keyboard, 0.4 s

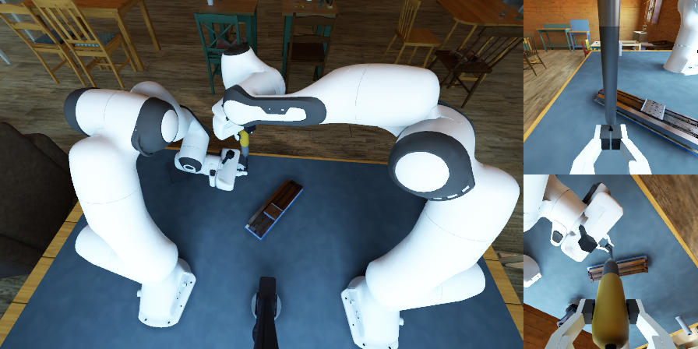R -63 549 577, 0 100 0, 79 0 61, 34. L -73 767 576, 98 15 -9, -9 0 -100, 2. Camera 904, 0 81 59, 100 0 0

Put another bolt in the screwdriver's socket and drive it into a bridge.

R> e9 x34 L> x1
